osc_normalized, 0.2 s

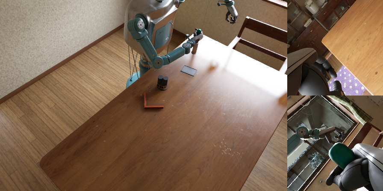R 296 265 951, -64 76 11, 77 64 5, 0, tips 10 53 117, 20 33 116, 6 41 75. L 457 499 968, 0 0 -100, -99 16 0, 2, tips 17 -35 106, 18 -59 108, 6 -43 74. Base. Camera 959 -1183 2031, -40 47 -79, 76 66 1

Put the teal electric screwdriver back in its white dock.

[0.005, 0.002, -0.017, 0.000, 0.000, 0.000, 1.00, 0.000, 0.000, 0.000, 0.000, 0.000, 0.000, 0.000, 0.000, 0.000, 0.000, 0.000, 0.000, 0.000, 0.000, 0.000, 0.96, 0.000, 0.000, 0.000, 0.000, 0.000, 0.000, 0.000, 0.000, 0.000, 0.000, 0.000, 0.000]
